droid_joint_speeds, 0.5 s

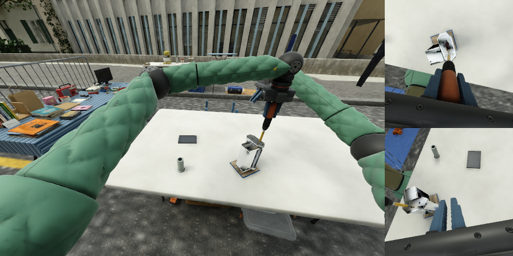R joints 80 36 -57 70 -69 105 -75, 914 -244 375, -26 56 -79, 91 42 0, 10. L joints 101 2 -86 82 -80 95 83, 724 -271 381, 0 -1 -100, 3 -100 1, 29. Torso joints 649. Base. Camera 155 7 667, 82 12 -56, 14 -99 -1

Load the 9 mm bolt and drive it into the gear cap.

[0.00, 0.00, 0.00, 0.00, 0.00, 0.00, 0.00, 0.91, -0.01, 0.00, 0.00, 0.00, 0.00, 0.00, 0.00, 1.00, 0.000, 0.000, 0.000, 0.000]
